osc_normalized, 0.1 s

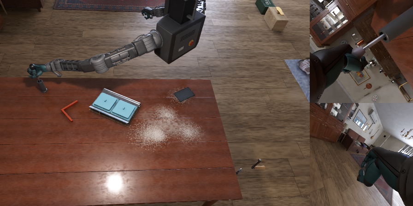R 619 -261 149, 42 0 -91, 91 0 42, 3, tips 17 34 106, 18 60 108, 6 43 74, -10 40 66. L 502 908 205, -18 98 -6, -98 -18 6, 0, tips 36 -63 103, 20 -35 71, 5 -34 70, -9 -31 65. Base. Camera -808 1083 1419, 39 -45 -80, -68 -73 8

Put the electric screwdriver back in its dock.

[0.000, 0.000, 0.000, 0.000, 0.000, 0.000, 0.95, 0.000, 0.000, 0.000, 0.000, 0.000, 0.000, 0.000, 0.000, 0.000, 0.000, 0.000, 0.000, 0.001, -0.004, -0.075, 0.000, 0.000, 0.000, 1.00, 0.000, 0.000, 0.000, 0.000, 0.000, 0.000, 0.000, 0.000, 0.000, 0.000, 0.000, 0.000, 0.000, 0.000, 0.000]
